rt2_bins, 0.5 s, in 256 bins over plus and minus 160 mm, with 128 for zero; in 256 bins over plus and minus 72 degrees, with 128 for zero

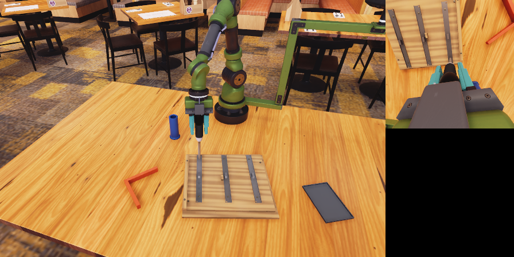R 371 -53 166, 19 6 -98, 36 -93 1, 39. Camera 1059 164 720, -75 -26 -60, -31 95 -2

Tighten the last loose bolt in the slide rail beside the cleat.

0 128 128 126 128 128 128 176
